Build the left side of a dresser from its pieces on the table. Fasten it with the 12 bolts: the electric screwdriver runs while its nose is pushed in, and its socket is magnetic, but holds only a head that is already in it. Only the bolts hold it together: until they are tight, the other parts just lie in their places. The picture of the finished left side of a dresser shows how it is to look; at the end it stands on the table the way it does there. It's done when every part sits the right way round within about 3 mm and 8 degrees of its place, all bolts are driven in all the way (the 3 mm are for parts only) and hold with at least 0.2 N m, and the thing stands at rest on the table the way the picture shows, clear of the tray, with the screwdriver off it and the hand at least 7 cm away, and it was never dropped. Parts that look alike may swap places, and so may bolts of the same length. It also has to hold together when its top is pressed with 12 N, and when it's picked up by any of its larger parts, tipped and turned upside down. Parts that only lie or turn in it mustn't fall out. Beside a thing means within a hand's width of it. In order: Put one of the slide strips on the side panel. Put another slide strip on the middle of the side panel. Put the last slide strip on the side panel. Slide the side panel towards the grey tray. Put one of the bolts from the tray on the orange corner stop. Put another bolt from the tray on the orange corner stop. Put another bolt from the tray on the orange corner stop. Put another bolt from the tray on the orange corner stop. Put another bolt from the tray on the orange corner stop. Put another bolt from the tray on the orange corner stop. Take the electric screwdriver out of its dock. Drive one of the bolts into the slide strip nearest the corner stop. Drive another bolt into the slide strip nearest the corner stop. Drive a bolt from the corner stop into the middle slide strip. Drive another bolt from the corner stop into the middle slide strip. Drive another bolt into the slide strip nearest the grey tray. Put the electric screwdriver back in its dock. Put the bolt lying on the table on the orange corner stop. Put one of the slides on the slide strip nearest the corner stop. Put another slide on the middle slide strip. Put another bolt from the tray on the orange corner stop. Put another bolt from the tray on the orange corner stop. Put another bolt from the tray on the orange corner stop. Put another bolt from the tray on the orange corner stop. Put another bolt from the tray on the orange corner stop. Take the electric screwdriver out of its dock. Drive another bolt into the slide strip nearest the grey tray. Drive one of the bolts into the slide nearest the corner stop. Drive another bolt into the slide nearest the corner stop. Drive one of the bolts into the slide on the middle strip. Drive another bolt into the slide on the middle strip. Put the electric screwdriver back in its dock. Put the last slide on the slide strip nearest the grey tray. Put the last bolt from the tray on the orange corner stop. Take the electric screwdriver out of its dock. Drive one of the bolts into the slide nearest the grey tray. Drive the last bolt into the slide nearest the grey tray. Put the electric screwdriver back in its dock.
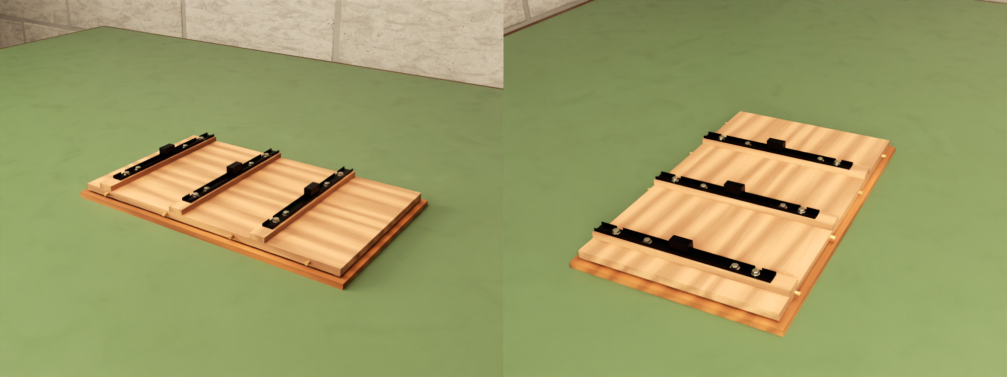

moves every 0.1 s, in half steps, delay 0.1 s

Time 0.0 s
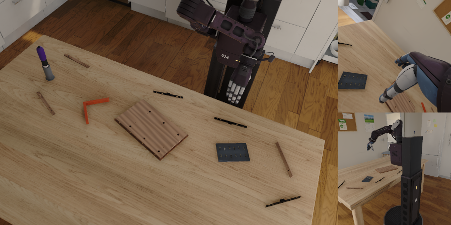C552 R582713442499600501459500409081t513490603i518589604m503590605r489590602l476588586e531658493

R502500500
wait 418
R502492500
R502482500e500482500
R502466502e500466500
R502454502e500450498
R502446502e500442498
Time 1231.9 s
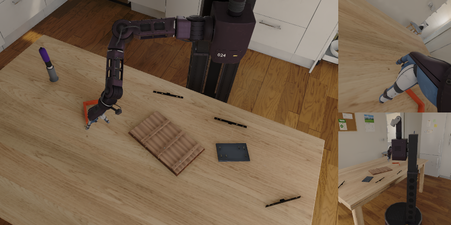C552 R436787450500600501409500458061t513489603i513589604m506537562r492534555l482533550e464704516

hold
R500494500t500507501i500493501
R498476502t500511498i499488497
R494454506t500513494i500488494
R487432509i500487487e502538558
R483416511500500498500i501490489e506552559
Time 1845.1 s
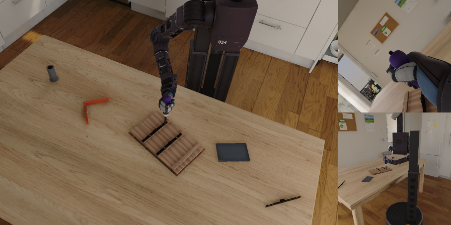C552 R521757454555490417417485447000t530551588i516530565m504527562r493523558l482524555e504743560

hold
Rm501512484
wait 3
Rt498510494
Rm500511484e512506501
hold
hold
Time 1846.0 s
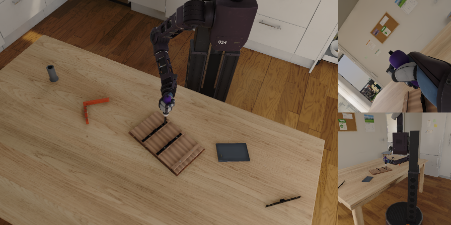C552 R521757454555490417417485447000t530551587i516530565m505527562r493523558l482524555e504744561

Rm499512484
Ri502508478
hold
hold
hold
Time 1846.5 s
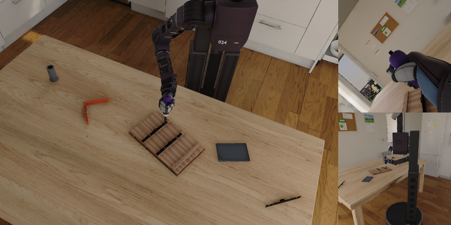C552 R521757454555490417417485447000t530551587i517530565m504527562r493523558l482524555e506744561

Ri501508478
hold
hold
hold
hold
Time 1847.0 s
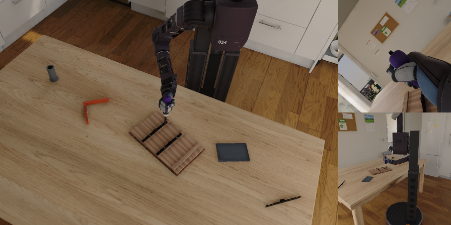C552 R521757454555490417417485447000t530551587i517530565m504527562r493523558l482524555e506744561

hold
R506506502496500504500
R523502514487500515500
R540502525478500526500
R550508534473498534500
R551514536473498536500i500508478
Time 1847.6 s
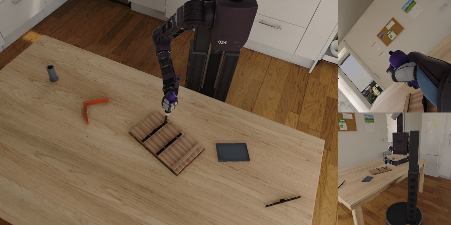C552 R526757457556489418419471449000t530551587i517530565m504527562r493523558l482524555e506744562

R552518534473498536500
R546518530475498532500
R531510518484498521500
R514498505
R504486500
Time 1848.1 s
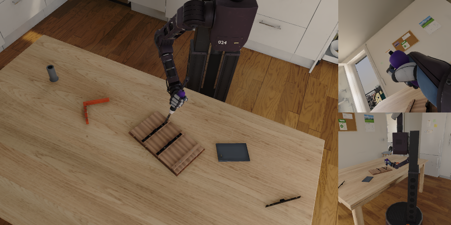C552 R535760464559489420429445456000t530551588i516530565m504527562r493523558l482524555e509746561

R502482500498498502500i501508478m501512484
R502488500
hold
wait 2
Rt498510494
Ri502508478
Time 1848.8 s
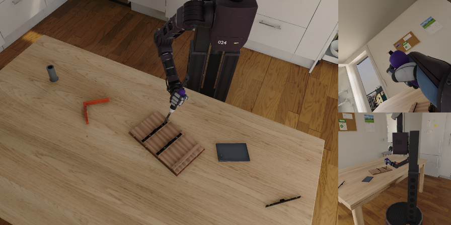C552 R536757464559488420430444456000t530551588i517530565m505527562r493523558l482524555e508745561

Rm500512484
hold
hold
Rm499512484
Ri501508478r498511485
hold
hold
hold
hold
hold
Rr499511485
hold
hold
hold
Rm500512484
hold
Rr499511485
hold
Ri501508478m501512484
hold
hold
hold
Rr500511485
hold
hold
Rm500512484
hold
Rr499511485
Rm499512484
hold
hold
hold
Rr498511485
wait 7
Rm501512484r499511485
hold
hold
hold
hold
hold
hold
Rm500512484
hold
hold
Rr500511485
Rm499512484
hold
hold
hold
Rr499511485
hold
hold
hold
hold
hold
Rm500512484r498511485
hold
hold
hold
hold
Rm501512484
hold
Rr499511485
hold
hold
hold
hold
Rm500512484
hold
hold
Rm499512484
hold
hold
hold
Rr500511485
hold
Rt499510494
hold
Rr499511485
hold
Rm500512484
hold
hold
hold
Rt498510494m501512484
hold
Rr498511485
hold
hold
hold
Rm500512484
hold
hold
Rm499512484r499511485
R502492498
R500484498
R500474498
R502472498
R504472500
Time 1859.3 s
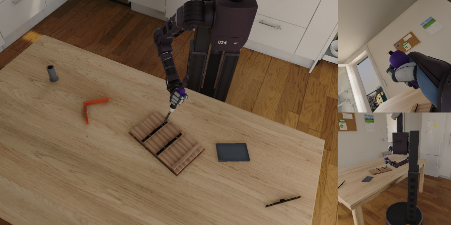C552 R535755464559488420430444456000t530551588i517530565m504527562r493523558l482524555e508745562

R502476500
R502484500
hold
hold
Rm500512484
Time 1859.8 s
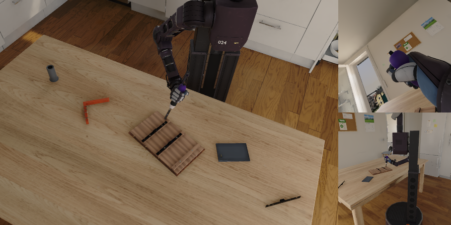C552 R535750464559488420430445456000t530551588i517530565m504527562r493523558l482524555e507743564

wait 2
Rr500511485
B500499494
Rm501512484 B499496481
Rl502510485 B499492464
B498488450
Rr499511485 B497486437
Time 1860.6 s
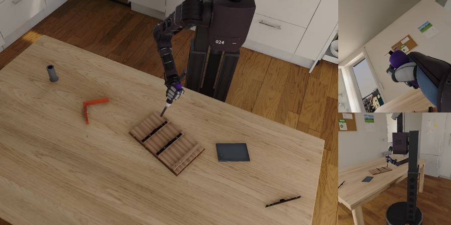C552 R528750467554488416427444461000t530551588i517530565m505527562r493524558l482524555e507743568

B497485430
Rl501510485 B497484427
Rm500512484 B497484427
B497485432
Rr498511485 B497487440
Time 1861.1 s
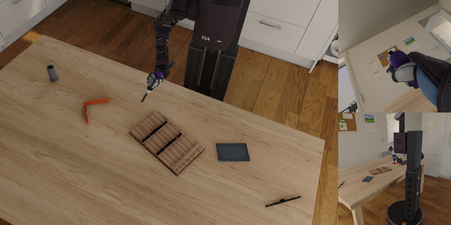C552 R503750485531488406419445480000t530551588i517530565m505527562r493524558l482524555e508743586

Rm499512484 B498490454
B499493468
B499496484
hold
hold
